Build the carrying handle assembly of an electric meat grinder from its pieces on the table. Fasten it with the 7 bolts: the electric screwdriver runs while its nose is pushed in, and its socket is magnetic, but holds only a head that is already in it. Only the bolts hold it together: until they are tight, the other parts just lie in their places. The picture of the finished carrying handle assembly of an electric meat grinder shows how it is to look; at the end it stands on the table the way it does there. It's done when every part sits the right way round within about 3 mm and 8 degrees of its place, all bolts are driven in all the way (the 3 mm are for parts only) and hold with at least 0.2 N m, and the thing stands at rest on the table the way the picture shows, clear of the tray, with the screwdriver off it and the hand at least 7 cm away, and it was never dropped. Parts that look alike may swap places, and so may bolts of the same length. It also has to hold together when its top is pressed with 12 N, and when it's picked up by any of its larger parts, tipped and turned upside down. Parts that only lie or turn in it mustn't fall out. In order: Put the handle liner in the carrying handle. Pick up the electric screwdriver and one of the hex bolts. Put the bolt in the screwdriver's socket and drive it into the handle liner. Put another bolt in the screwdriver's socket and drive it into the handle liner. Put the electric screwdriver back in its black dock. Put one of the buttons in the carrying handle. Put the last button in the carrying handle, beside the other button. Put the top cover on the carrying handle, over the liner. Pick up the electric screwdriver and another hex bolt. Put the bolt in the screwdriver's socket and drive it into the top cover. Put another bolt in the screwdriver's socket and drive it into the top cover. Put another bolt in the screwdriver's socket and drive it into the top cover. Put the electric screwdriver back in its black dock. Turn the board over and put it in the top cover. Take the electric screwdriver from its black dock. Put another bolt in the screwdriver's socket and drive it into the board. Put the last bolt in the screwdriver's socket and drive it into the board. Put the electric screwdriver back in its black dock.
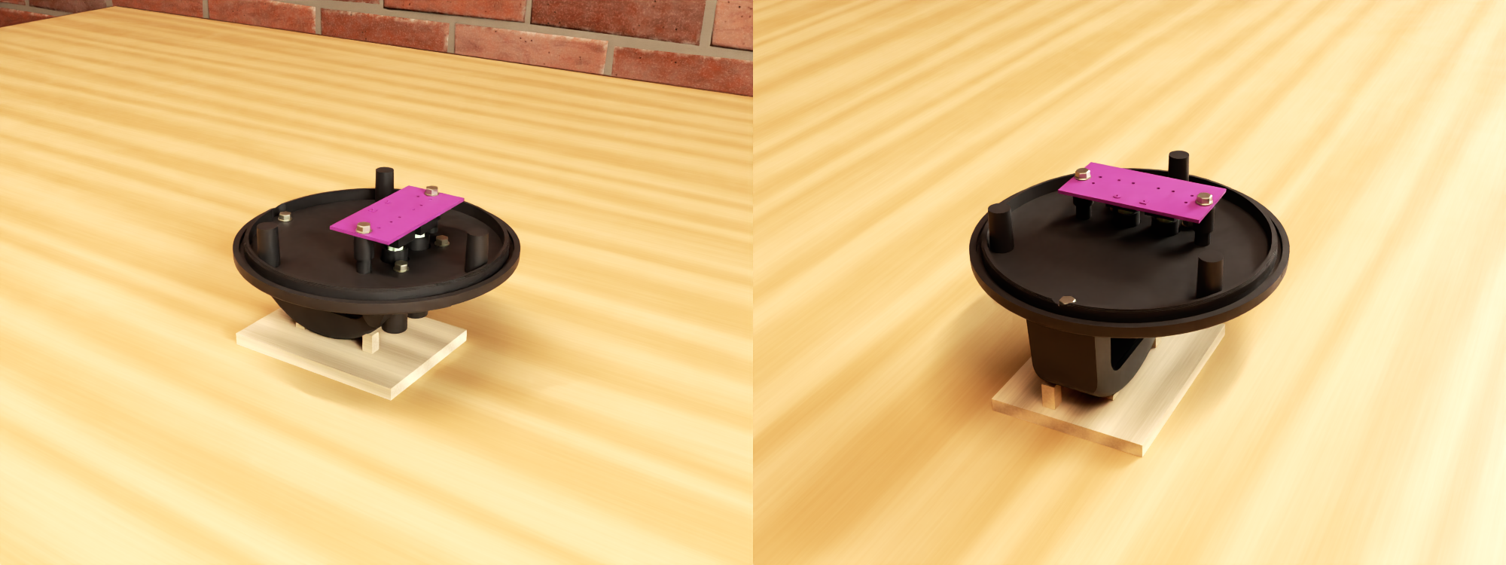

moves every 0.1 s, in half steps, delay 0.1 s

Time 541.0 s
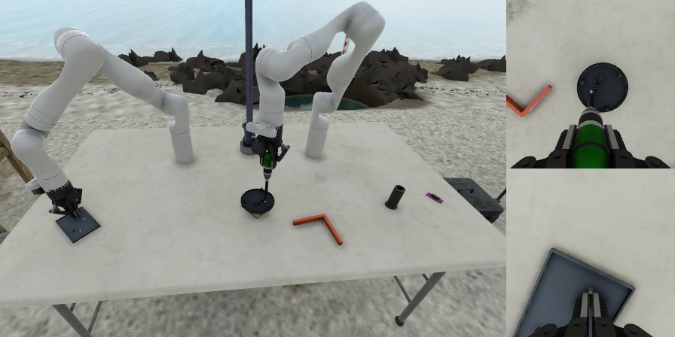C539 R338679408497600500517501599002e385542429 L516626413499600502415498552030e580527453

R504470500500496500500
R514462499500488496500
R528462500501478490500
R540466498503468486500
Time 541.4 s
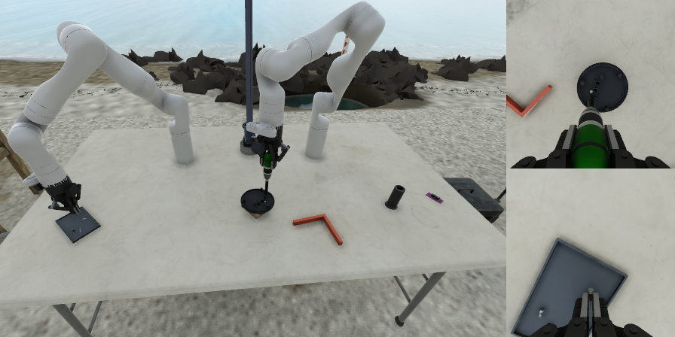C539 R341672408501600500508500600002e386538433 L516626413499600502415498552030e580527453

R552472497503456484500
R566484496501446478500
R572490498500440474500
R576492499498438472500
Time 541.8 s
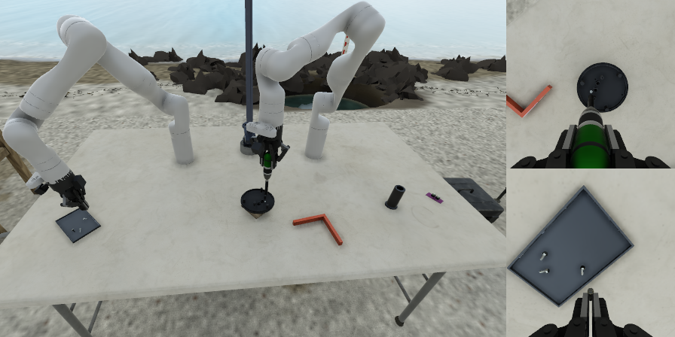C539 R353668407515599504470501595002e385536436 L516626413499600502415498552030e580527453

R578492497494438472500
R576492497492440471500
R578494497490442469500
R578492497486442467500
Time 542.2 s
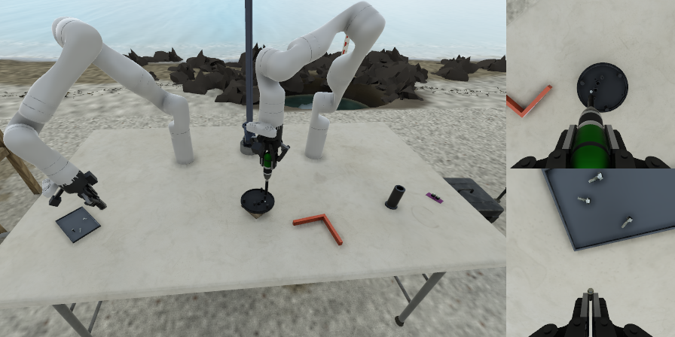C539 R366667406530595509436514576002e381536437 L516626413499600502415498552030e581527453

R576492499484442467500
R576492497480444467500
R576492497478446465500
R574490499476448464500
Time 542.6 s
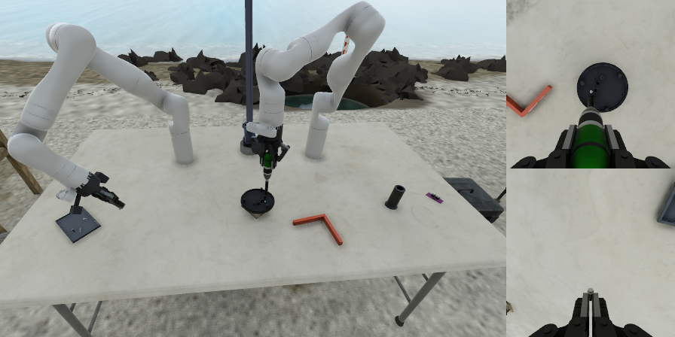C539 R382666404547587514417539539002e376539438 L516626413499600502415498552030e581527453

R576490499474448464500
R576490497472450464500
R576494497470454462500
R576492497468456460500
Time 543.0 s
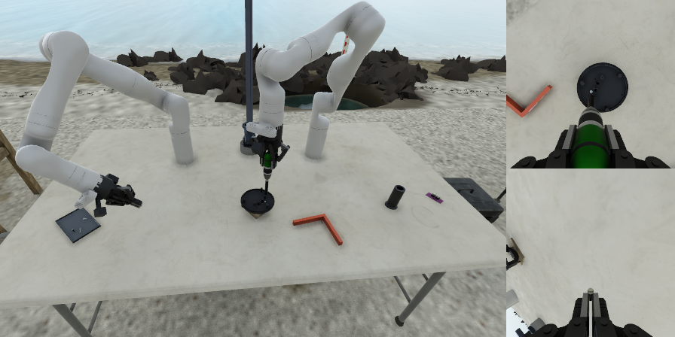C539 R399665402562576519423564496002e369544437 L516626413499600502415498552030e581527453

R576490499466456462500
R576490497464458462500
R576490497462460460500
R576490497460464459500
